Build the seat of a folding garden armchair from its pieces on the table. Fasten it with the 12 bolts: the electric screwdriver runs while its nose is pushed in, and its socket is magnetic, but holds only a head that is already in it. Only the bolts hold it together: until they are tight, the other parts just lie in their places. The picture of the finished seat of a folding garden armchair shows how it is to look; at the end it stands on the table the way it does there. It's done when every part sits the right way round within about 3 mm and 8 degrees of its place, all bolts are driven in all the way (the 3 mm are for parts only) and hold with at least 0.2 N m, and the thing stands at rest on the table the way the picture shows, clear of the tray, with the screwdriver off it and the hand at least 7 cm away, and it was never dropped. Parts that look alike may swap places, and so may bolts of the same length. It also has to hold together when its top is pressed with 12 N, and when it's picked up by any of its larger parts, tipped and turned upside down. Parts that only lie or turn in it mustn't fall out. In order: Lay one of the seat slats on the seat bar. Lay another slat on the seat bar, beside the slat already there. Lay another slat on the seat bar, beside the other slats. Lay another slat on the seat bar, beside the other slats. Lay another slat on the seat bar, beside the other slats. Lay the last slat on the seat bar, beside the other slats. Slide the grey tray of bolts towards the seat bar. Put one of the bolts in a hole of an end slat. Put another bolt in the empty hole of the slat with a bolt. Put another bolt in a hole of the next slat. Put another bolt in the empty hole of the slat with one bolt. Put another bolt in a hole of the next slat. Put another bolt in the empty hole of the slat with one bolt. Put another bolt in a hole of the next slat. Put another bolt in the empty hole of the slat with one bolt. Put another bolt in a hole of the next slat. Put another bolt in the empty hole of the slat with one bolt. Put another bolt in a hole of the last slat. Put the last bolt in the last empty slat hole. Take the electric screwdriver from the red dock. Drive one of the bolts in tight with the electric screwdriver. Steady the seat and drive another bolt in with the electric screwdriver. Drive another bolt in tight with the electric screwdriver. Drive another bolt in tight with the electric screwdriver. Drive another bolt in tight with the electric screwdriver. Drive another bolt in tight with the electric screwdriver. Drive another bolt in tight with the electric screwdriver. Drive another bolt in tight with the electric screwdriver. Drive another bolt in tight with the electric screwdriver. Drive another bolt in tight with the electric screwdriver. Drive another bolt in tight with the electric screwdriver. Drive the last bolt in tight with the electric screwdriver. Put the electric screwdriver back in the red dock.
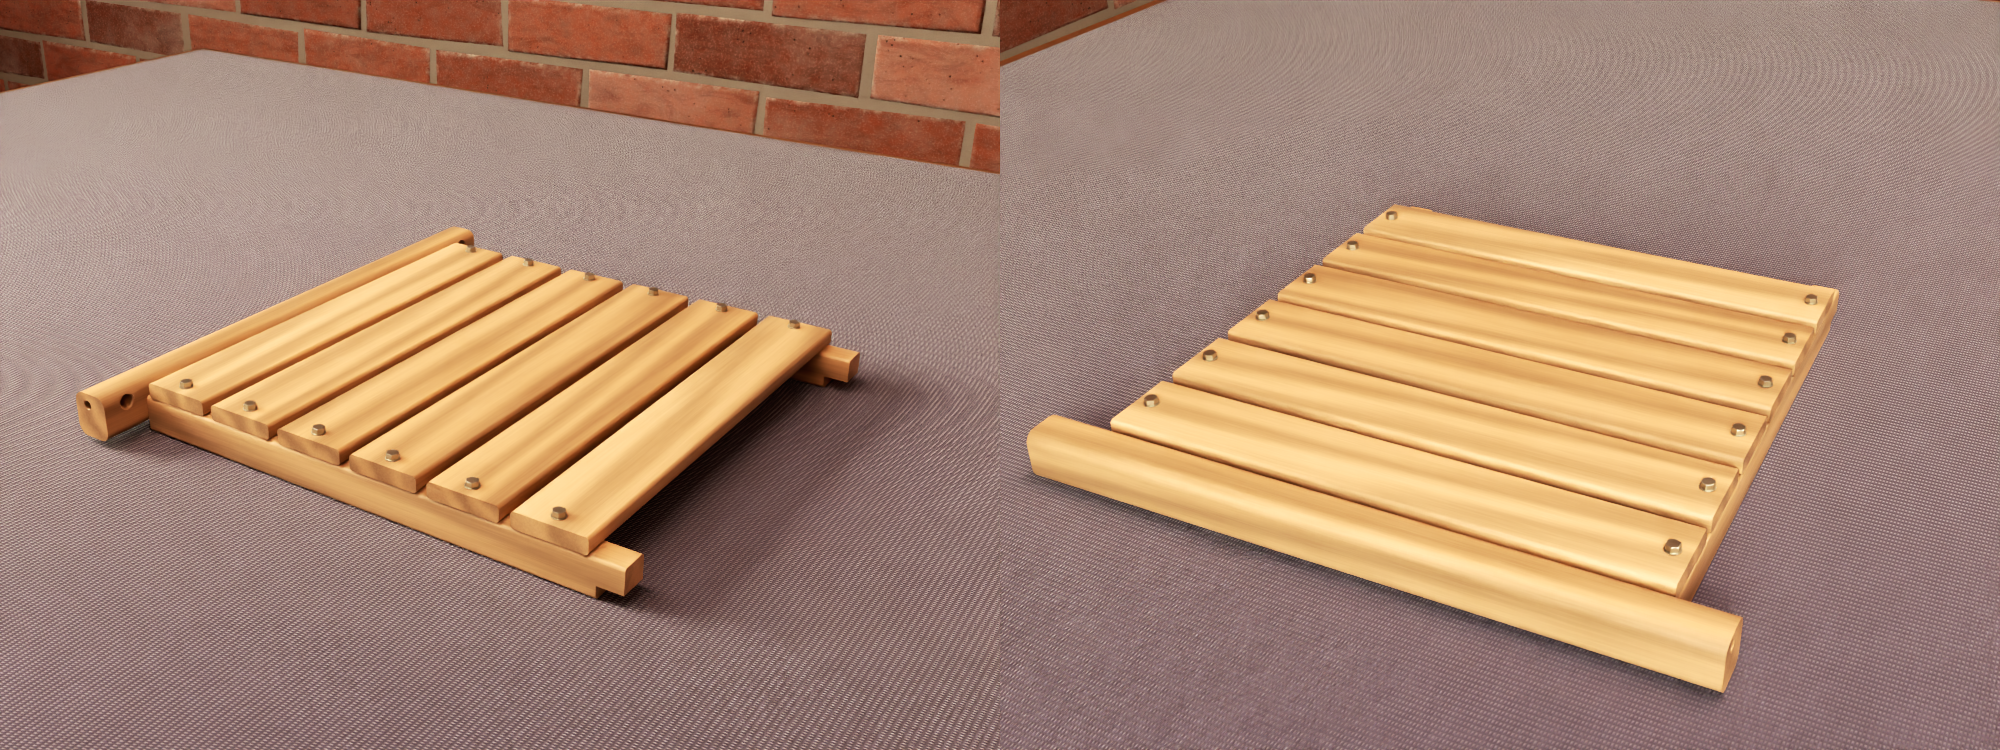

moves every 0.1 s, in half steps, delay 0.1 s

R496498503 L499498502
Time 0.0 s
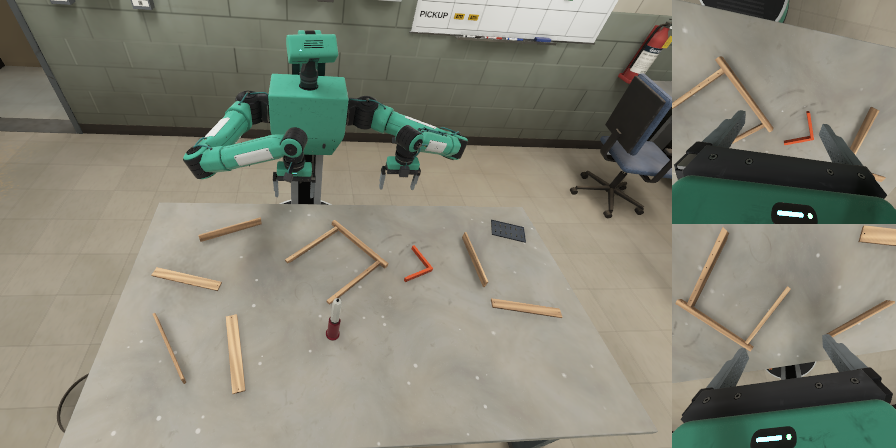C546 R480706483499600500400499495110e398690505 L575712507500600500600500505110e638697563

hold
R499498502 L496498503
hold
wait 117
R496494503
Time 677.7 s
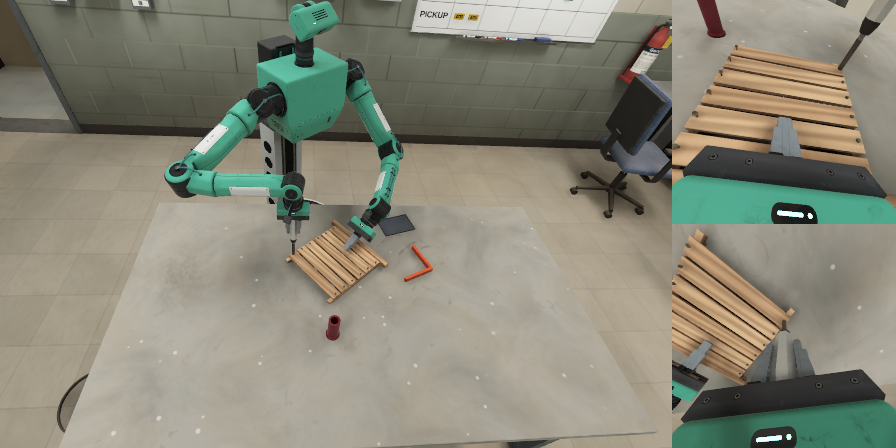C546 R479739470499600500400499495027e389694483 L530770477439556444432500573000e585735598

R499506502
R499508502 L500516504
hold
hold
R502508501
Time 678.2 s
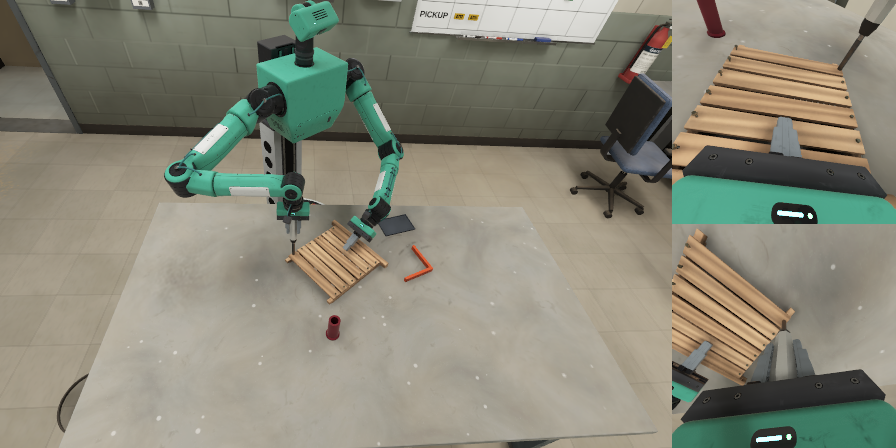C546 R479739470499600499400499495027e388693483 L530770477439556444432500573000e584735598

hold
hold
R500508500
hold
hold
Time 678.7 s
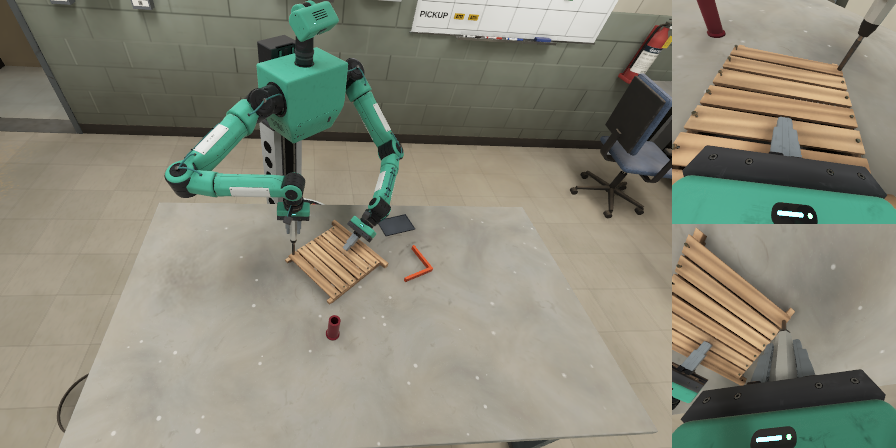C546 R479740470499600500400499495027e389694483 L530770477439556444432500573000e584735598

hold
R501508503
hold
hold
hold
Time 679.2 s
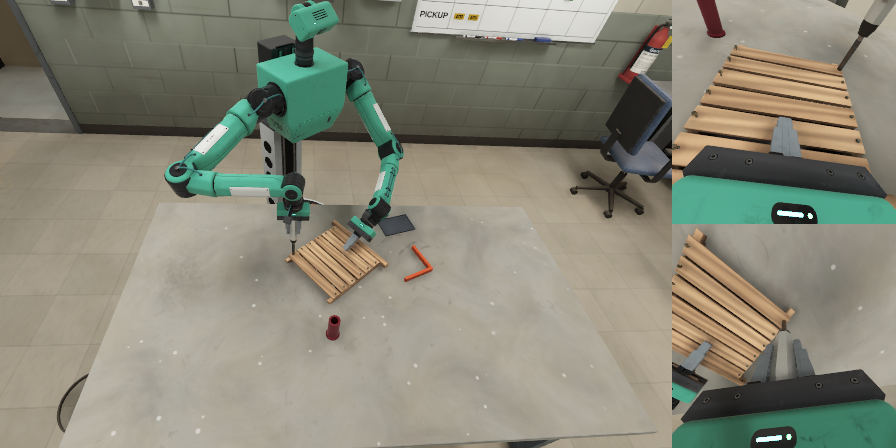C546 R479740470499600499400499495027e389694483 L530770477439556444432500573000e584735598

hold
hold
hold
R500510500
hold
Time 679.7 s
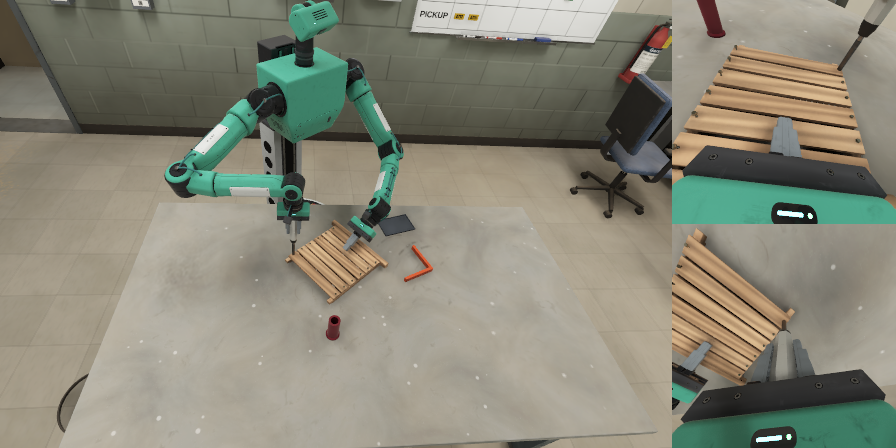C546 R479740470499600499400499495027e389694483 L530770477439556444432500573000e584735598

R502508501
R501508503
hold
hold
hold
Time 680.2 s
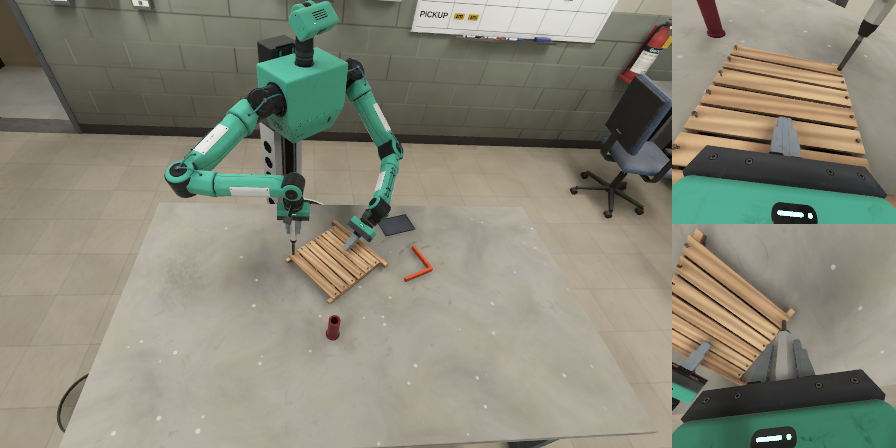C546 R479740470499600499400499495027e389694483 L530770477439556444432500573000e584735598

hold
hold
hold
hold
hold
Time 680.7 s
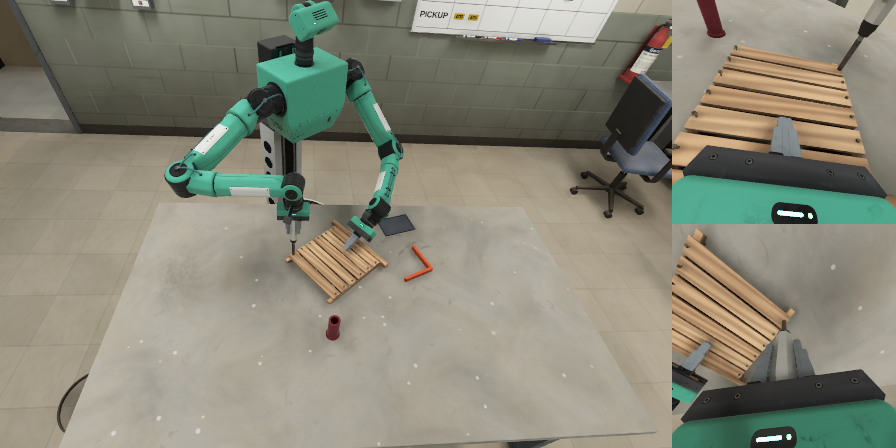C546 R479740470499600499400499495027e389694483 L530770477439556444432500573000e584735598

hold
hold
hold
hold
hold
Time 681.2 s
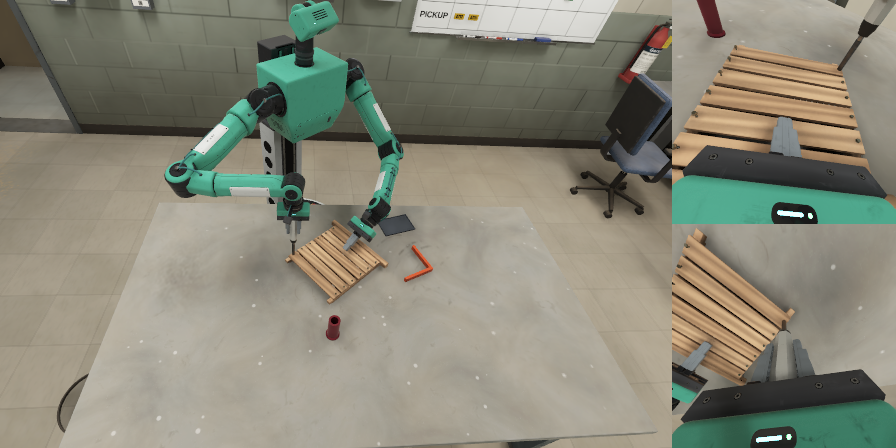C546 R479740470499600499400499495027e389694483 L530770477439556444432500573000e584735598

R501506503
R501502503
R501492503
R501484503
R503478499
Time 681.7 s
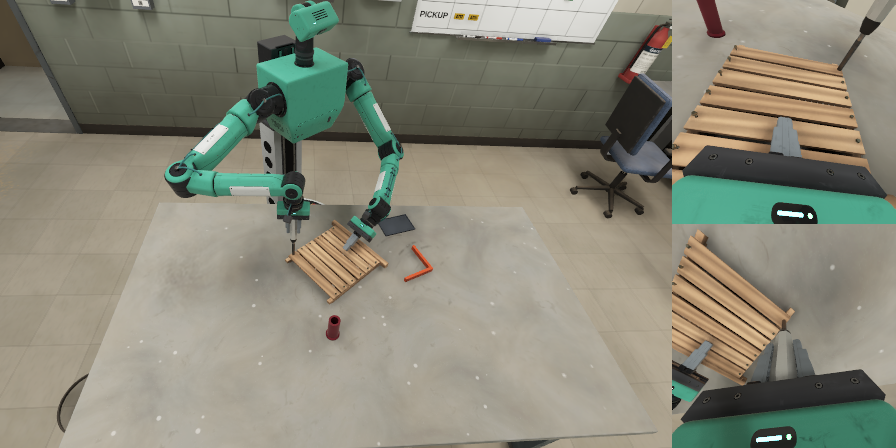C546 R479739470499600499400499495027e389693483 L530770477439556444432500573000e585735598

R506466492 L502516505
R523470473
R541476454
R558482440
R563484429e577516472
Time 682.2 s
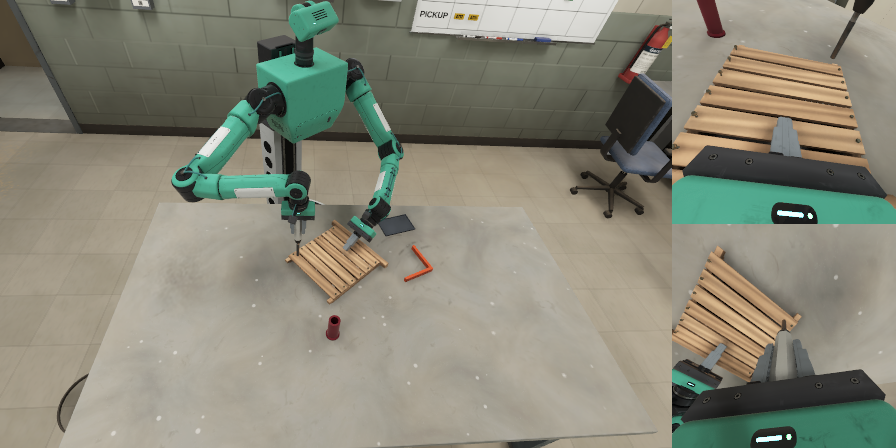C546 R487732461499600500400499496027e399697479 L530770477439556444432500573000e585735599

R564488427e577500472
R563490429
R562496431
R559500432
R559504436499498497500
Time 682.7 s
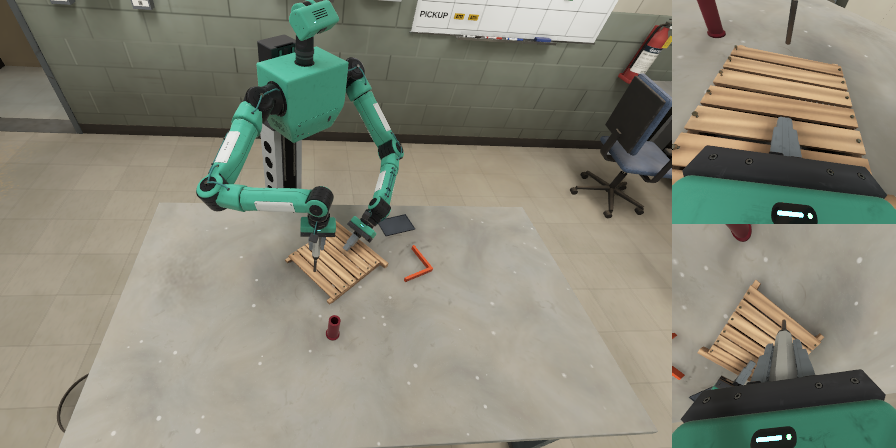C546 R504731441499600500400499496027e420698472 L530770477439556444432500573000e584734599

R560504439
R558504440498500499500
R554506442
R541504454
R529500470
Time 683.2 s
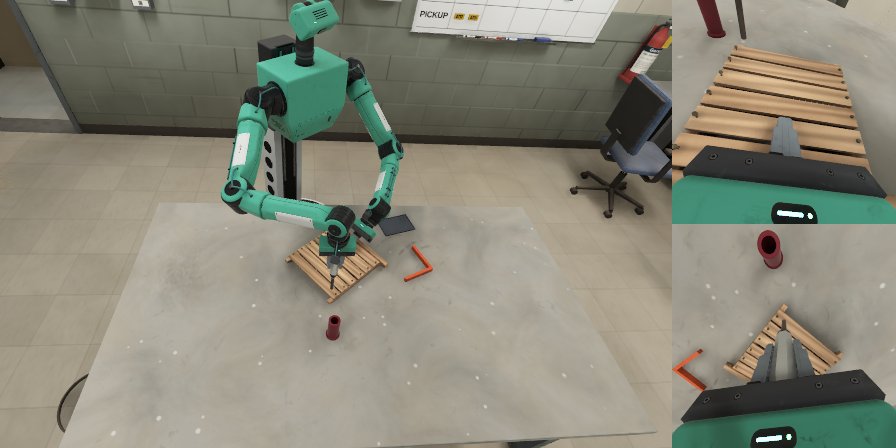C546 R518733426499600501400499495027e439696470 L530770477439556444432500573000e584734599

R514498485
hold
R499496502
hold
hold
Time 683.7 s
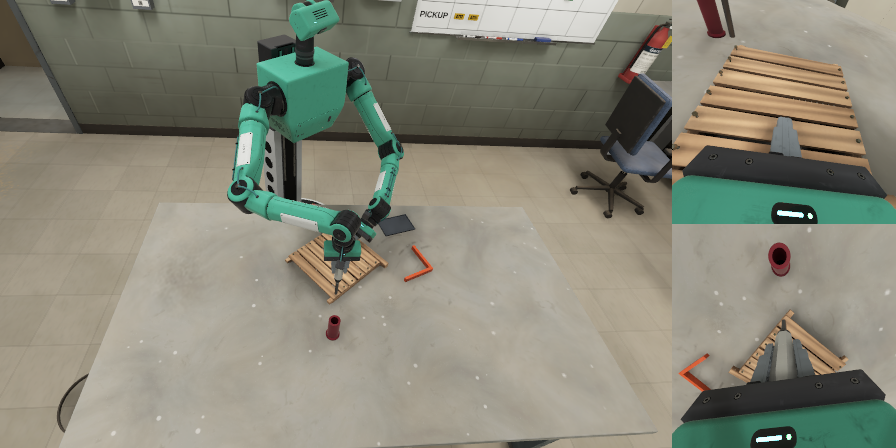C546 R520733423500600500400500495027e442695470 L530770477439556444432500573000e584734599

hold
hold
hold
hold
hold
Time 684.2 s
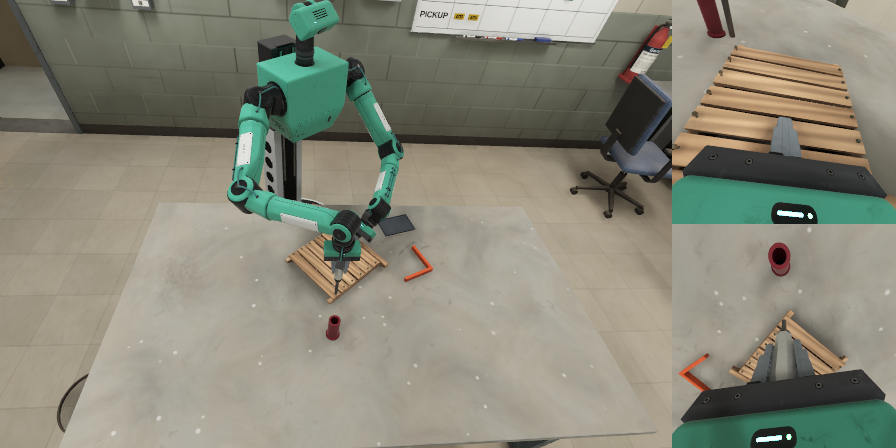C546 R520733423500600500400500495027e442695470 L530770477439556444432500573000e584734599

hold
hold
hold
hold
hold
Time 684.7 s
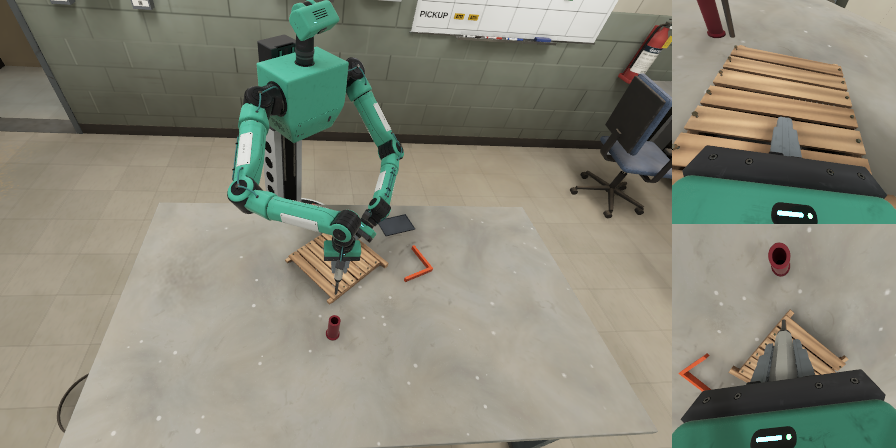C546 R520733423500600500400500495027e442695470 L530770477439556444432500573000e584734599

hold
R502500505
R504504509
R504508511
R504508511
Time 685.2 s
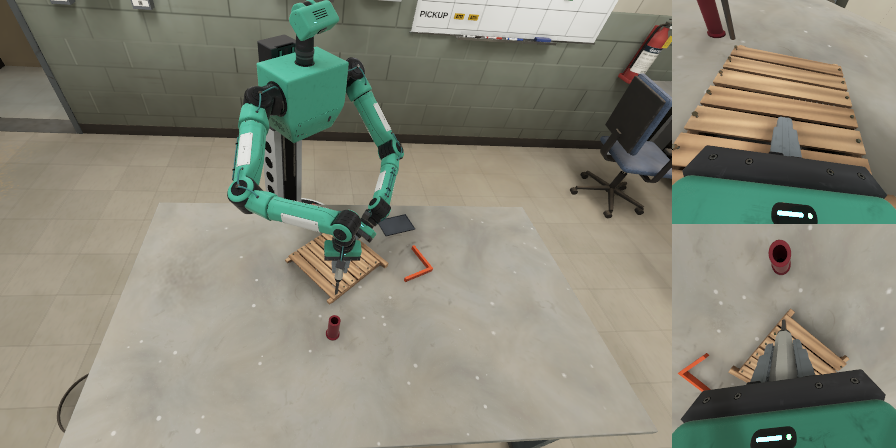C546 R521734425500600500400500495027e442696470 L530770477439556444432500573000e584734599

R503506508
R502504505
hold
hold
hold
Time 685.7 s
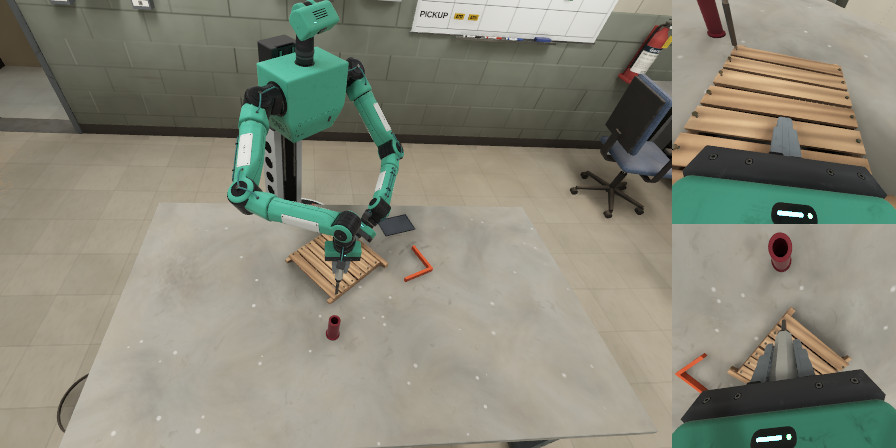C546 R521736426500600500400500495027e441697470 L530770477439556444432500573000e584734599

hold
hold
R499498502
R499502502
R499504502
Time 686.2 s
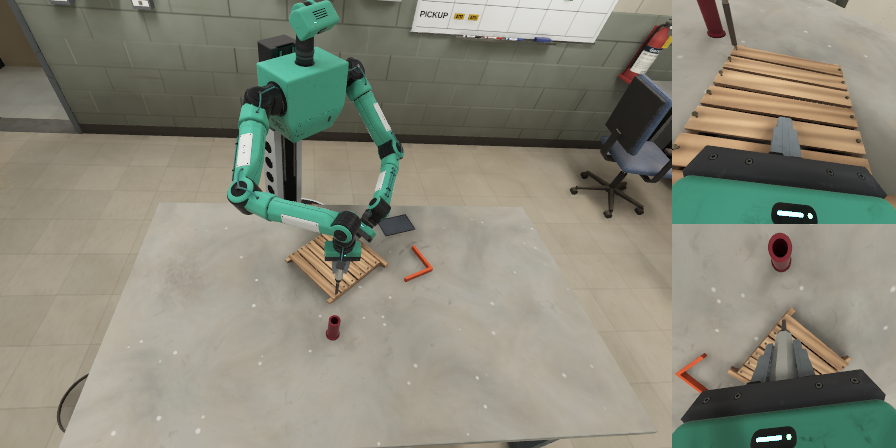C546 R521737426500600500400500495027e441697470 L530770477439556444432500573000e584734599

R499504502
R499504502
R501506503
hold
R501506503
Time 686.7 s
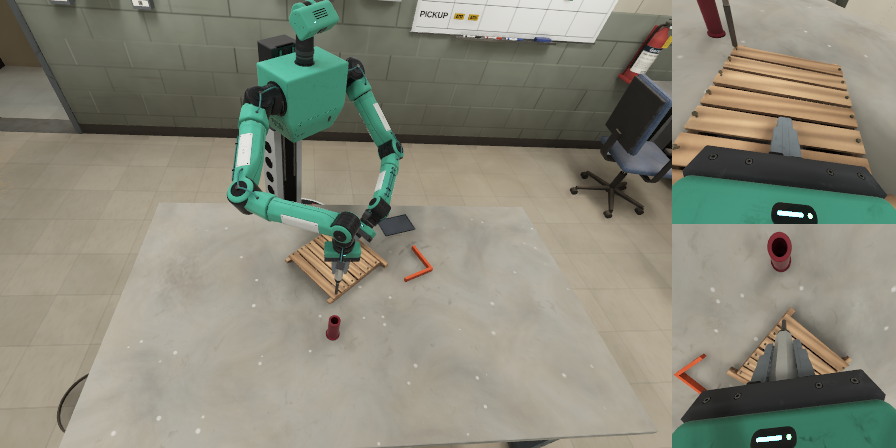C546 R521737426500600500400500495027e441697471 L530770477439556444432500573000e584734599

R499506502
hold
R498506504
R498506504
hold
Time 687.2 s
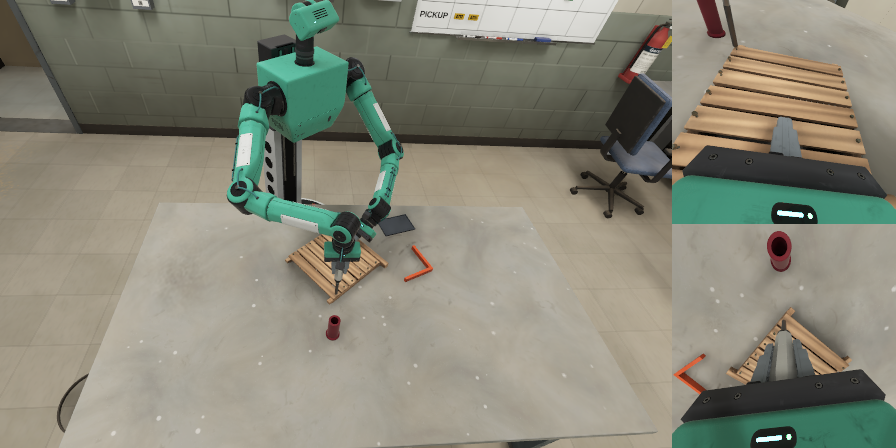C546 R520737426500600499400500495027e441698471 L530770477439556444432500573000e584734599

R499508502
hold
hold
hold
hold
